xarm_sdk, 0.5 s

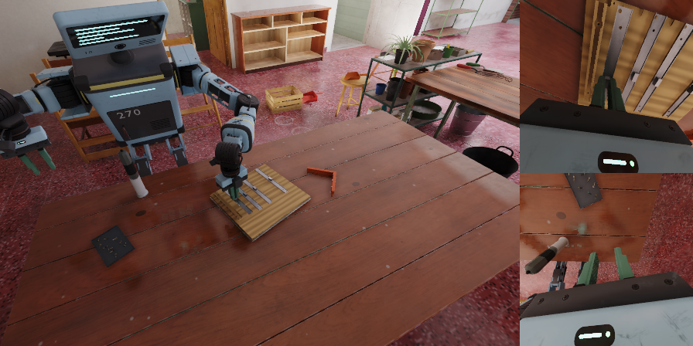R 441 -302 287, 0 0 -100, 26 -97 0, 30. L 601 250 65, 1 0 -100, -29 96 0, 7. Base. Camera 1260 88 766, -70 29 -66, 40 91 -3
right.set_servo_cartesian([440.9, -302.2, 287.3, -180.0, -0.3, 15.0])
right.set_gripper_position(233)
left.set_servo_cartesian([600.7, 250.1, 65.1, 179.9, 0.3, -163.4])
left.set_gripper_position(53)
base.move(0.0, 0.0, 0.0)

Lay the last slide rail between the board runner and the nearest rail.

right.set_servo_cartesian([440.9, -302.3, 287.3, -179.9, -0.3, 15.0])
left.set_servo_cartesian([589.3, 252.1, 39.4, 180.0, 0.3, -163.4])
left.set_gripper_position(0)
base.move(0.1, 0.2, 0.0)
